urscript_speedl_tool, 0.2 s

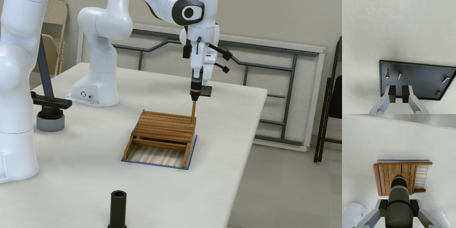R 125 473 1744, 0 100 0, -14 0 -99, 37. L 216 713 2460, 0 100 0, -1 0 -100, 10. Camera 751, 3 34 94, 100 -8 0

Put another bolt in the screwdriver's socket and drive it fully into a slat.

speedl(in_tool([-0.003, -0.001, 0.005, 0.00, 0.00, 0.00]), a=5) # right
rq_move(251) # right
speedl(in_tool([0.000, 0.000, 0.000, 0.00, 0.00, 0.00]), a=5) # left
rq_move(222) # left
